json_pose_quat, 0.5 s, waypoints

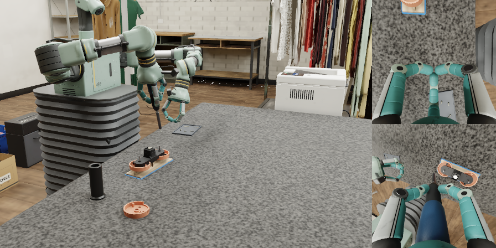R 489 -231 247, -3 37 -93, -35 -88 -33, 22, tips 0 -19 146, 15 9 146, -18 10 146. L 449 0 96, -8 -36 -93, -90 -37 22, 6, tips 0 11 132, 10 -6 133, -9 -6 132. Base. Camera 1107 -1359 555, -39 87 -30, 92 40 0
{"right": {"position": [0.489, -0.231, 0.247], "rotation": [0.181, -0.967, 0.170, 0.049], "gripper": 0.022, "thumb": [0.000, -0.019, 0.146], "index": [0.015, 0.009, 0.146], "middle": [-0.018, 0.010, 0.146]}, "left": {"position": [0.449, 0.000, 0.096], "rotation": [0.177, 0.825, -0.533, 0.068], "gripper": 0.006, "thumb": [0.000, 0.011, 0.132], "index": [0.010, -0.006, 0.133], "middle": [-0.009, -0.006, 0.132]}, "base": [0.000, 0.000, 0.000]}

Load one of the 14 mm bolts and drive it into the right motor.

{"right": {"position": [0.531, -0.217, 0.201], "rotation": [-0.028, -0.982, 0.161, 0.091], "gripper": 0.008, "thumb": [0.000, 0.004, 0.133], "index": [-0.013, -0.007, 0.125], "middle": [0.013, -0.010, 0.121]}, "left": {"position": [0.421, 0.130, 0.048], "rotation": [0.048, 0.871, -0.490, 0.013], "thumb": [0.000, 0.011, 0.133], "middle": [-0.009, -0.005, 0.132]}}
